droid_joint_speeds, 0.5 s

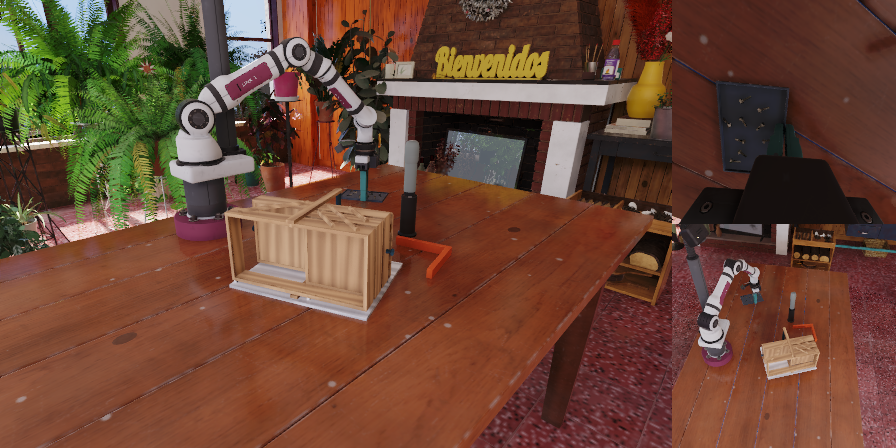R joints -74 55 80 -12 51 32, 131 467 15, -1 1 -100, 46 -89 -2, 3. Camera 954 -446 395, -67 65 -36, 69 72 -1

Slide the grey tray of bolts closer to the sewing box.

[0.18, -0.04, 0.09, 0.01, -0.05, -0.59, 1.00]
